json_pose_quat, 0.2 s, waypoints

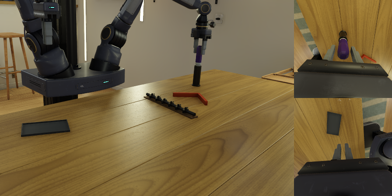R 373 -338 281, 0 0 -100, -99 16 0, 11. L 410 513 190, 1 -1 -100, 97 -23 1, 48. Base. Camera 1265 -798 397, -65 70 -30, 72 69 5
{"right": {"position": [0.373, -0.338, 0.281], "rotation": [0.001, -0.647, 0.762, -0.001], "gripper": 0.011}, "left": {"position": [0.410, 0.513, 0.190], "rotation": [0.005, 0.785, 0.619, -0.001], "gripper": 0.048}, "base": [0.000, 0.000, 0.000]}

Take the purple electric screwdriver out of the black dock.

{"right": {"position": [0.372, -0.338, 0.281]}, "left": {"position": [0.410, 0.515, 0.175], "rotation": [0.005, 0.786, 0.619, 0.000]}}
